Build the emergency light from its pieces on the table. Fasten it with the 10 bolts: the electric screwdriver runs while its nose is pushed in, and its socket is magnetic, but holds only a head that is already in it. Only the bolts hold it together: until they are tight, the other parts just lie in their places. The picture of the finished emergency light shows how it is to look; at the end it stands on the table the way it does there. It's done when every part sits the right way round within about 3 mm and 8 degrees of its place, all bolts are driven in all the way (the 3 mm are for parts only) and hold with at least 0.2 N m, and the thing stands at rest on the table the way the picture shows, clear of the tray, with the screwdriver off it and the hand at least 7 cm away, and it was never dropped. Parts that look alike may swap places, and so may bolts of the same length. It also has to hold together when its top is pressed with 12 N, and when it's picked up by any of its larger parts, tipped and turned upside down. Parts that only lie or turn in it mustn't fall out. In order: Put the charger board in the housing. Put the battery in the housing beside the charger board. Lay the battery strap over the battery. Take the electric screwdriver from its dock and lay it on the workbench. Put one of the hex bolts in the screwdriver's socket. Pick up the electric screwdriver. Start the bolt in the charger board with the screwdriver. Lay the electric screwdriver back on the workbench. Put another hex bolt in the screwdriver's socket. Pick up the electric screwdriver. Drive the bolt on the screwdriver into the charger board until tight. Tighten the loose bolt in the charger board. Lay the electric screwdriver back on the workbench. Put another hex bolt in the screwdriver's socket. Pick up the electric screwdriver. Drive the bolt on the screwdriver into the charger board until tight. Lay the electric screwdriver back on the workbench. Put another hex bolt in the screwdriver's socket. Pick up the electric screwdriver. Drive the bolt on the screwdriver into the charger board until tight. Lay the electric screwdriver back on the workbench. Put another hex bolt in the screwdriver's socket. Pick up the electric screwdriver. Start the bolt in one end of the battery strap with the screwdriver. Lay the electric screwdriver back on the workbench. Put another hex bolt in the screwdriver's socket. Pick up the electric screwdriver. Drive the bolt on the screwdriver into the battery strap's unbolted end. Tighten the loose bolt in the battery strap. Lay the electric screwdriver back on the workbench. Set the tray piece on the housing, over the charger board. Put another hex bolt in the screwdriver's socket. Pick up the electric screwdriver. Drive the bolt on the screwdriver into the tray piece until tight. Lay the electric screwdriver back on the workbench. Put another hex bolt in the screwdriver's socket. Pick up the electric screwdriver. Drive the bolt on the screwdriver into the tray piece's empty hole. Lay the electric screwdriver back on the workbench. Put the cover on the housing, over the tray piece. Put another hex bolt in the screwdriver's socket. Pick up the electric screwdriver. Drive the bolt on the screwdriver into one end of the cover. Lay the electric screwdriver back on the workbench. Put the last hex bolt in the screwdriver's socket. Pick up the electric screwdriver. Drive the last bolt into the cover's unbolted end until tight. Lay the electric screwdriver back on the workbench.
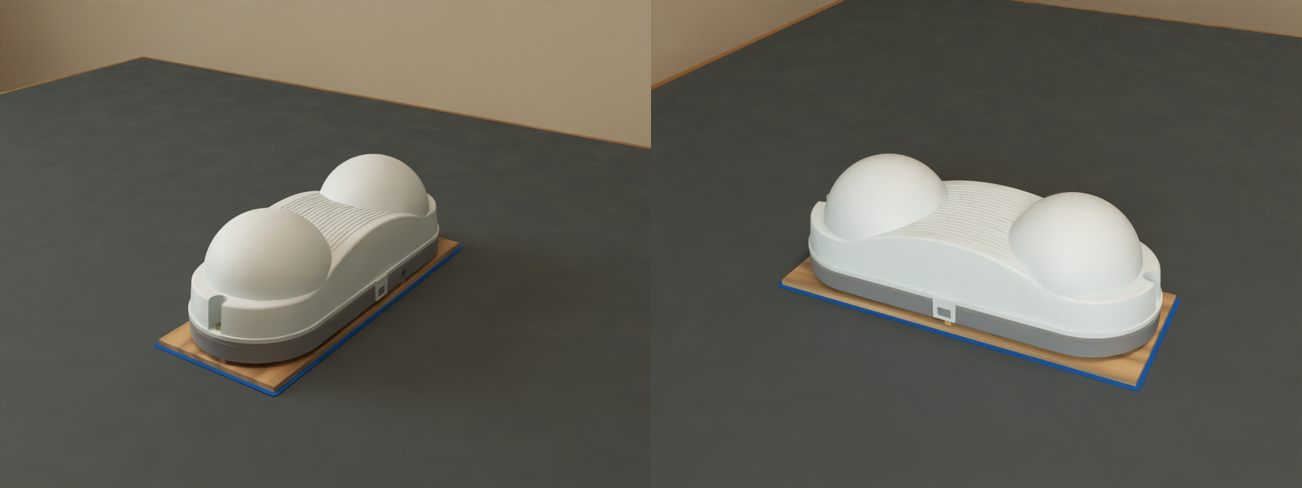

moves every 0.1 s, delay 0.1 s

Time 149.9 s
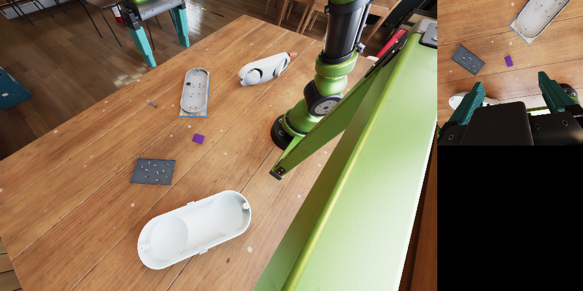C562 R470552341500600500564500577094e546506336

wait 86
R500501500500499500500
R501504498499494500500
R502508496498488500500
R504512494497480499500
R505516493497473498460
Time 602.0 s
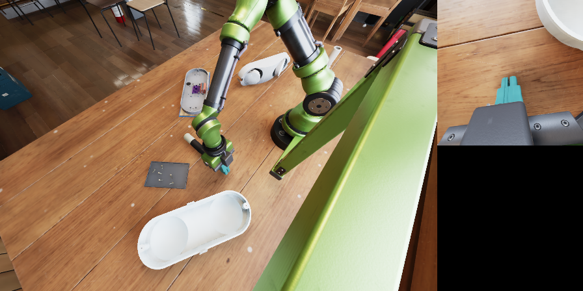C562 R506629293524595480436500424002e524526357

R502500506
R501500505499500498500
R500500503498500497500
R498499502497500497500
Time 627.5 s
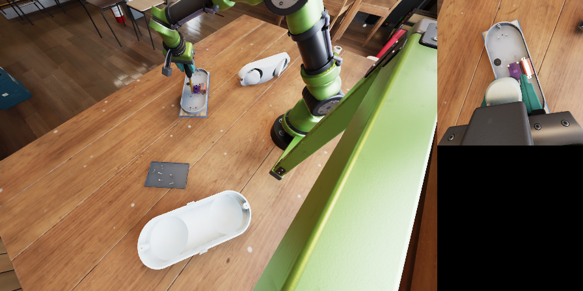C562 R468598393508589546598500483034e527518333

R500501500
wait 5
R500502500
R500503500
hold
R500503499
hold
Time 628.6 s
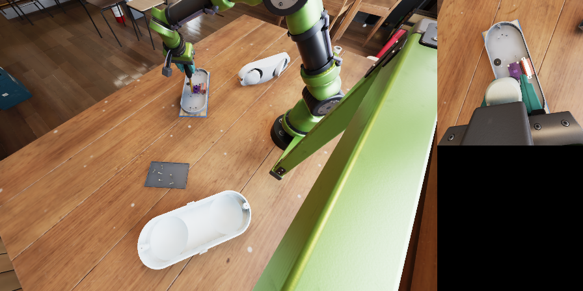C562 R468598393508589546598500483034e527518333

hold
hold
R500503500
hold
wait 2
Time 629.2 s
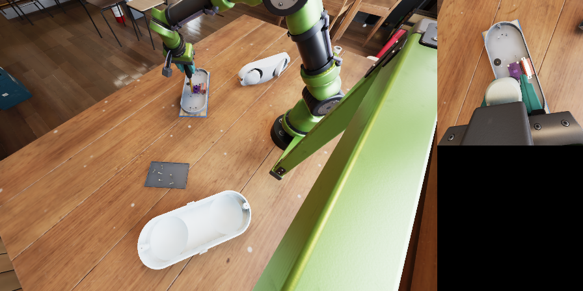C562 R468598393508588546599500483034e527518333

hold
hold
hold
hold
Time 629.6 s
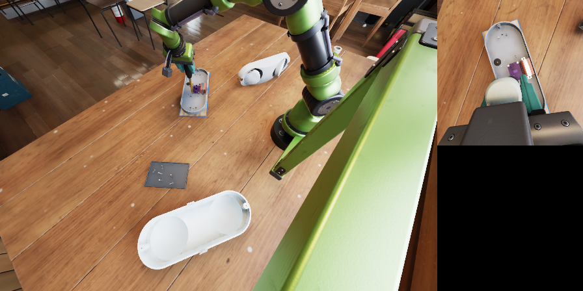C562 R468598393508588546599500483034e527518333

R500503499
hold
hold
R500503500
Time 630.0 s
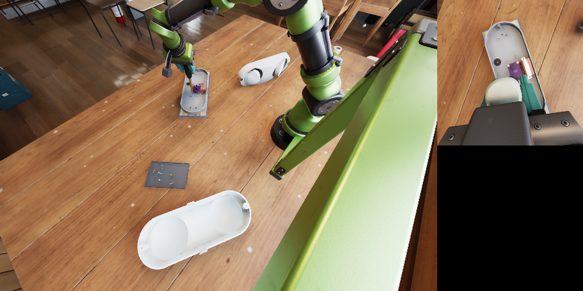C562 R468598393508588546599500483034e527518333

hold
hold
hold
hold
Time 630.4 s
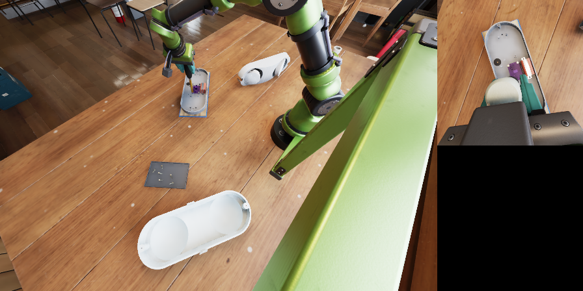C562 R468598393508588546599500483034e527518333

hold
hold
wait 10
R501503500
R501504500
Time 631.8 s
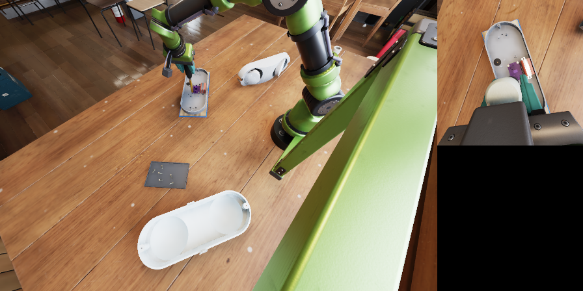C562 R468598393508588546599500483034e527518333

R500505500
hold
hold
hold
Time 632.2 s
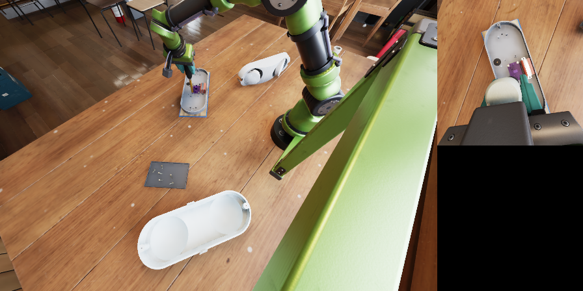C562 R468599393508588546599500483034e527518333

R501505500
hold
hold
hold
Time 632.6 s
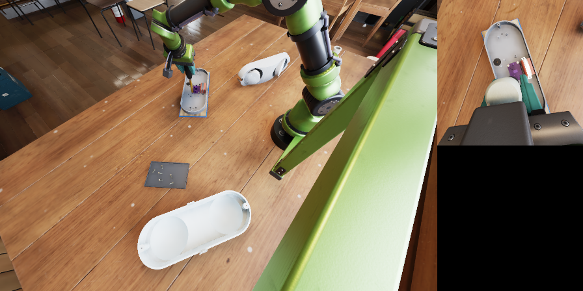C562 R468599393508589546599500483034e527518333

R500504500
R500505500
hold
hold
